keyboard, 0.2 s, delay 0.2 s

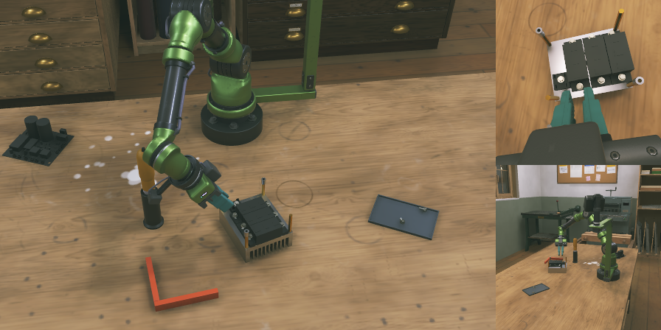R -52 955 967, 51 82 25, 42 1 -91, 16. Camera 1070, 0 66 75, 100 0 0

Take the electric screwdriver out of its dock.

> a17 r38 w4 i1 e4 j4 z39
